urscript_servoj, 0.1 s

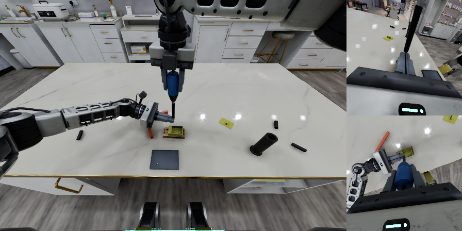R joints 111 12 -96 84 -70 91 -97, 439 0 1021, 0 0 -100, -21 -98 0, 37. L joints 63 37 -92 78 -15 53 -110, 441 7 853, -16 -97 -18, -99 16 0, 2. Torso joints 365. Base. Head 0 48. Camera 119 0 1236, 67 0 -74, 0 -100 0
servoj([1.9336, 0.2137, -1.6805, 1.4731, -1.2176, 1.5798, -1.6956]) # right
rq_move(168) # right
servoj([1.1066, 0.6375, -1.6135, 1.3573, -0.2621, 0.9248, -1.9130]) # left
rq_move(251) # left
set_torso([0.365])
set_base([0.000, 0.000, 0.0000])
set_head([-0.0007, 0.8369])

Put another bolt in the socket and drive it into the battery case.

servoj([1.9455, 0.2161, -1.6988, 1.4801, -1.2042, 1.5659, -1.4796]) # right
rq_move(191) # right
servoj([1.1052, 0.6385, -1.6111, 1.3582, -0.2588, 0.9273, -1.9153]) # left
rq_move(255) # left
set_base([0.000, 0.000, 0.0001])
set_head([-0.0007, 0.8354])
